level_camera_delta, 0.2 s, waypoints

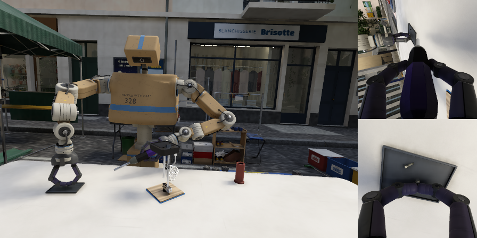R -443 396 690, 0 100 0, 96 0 29, 0, tips 0 -7 129, 0 7 129. L -155 305 843, -82 37 -43, 35 93 14, 27, tips 0 24 146, 0 -20 145. Base. Camera 409, 1 14 99, 100 -4 0

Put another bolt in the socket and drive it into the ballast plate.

R499496501500500500500t500505497i500491495 L500499500500500500485t500474490i500535482 B500500500
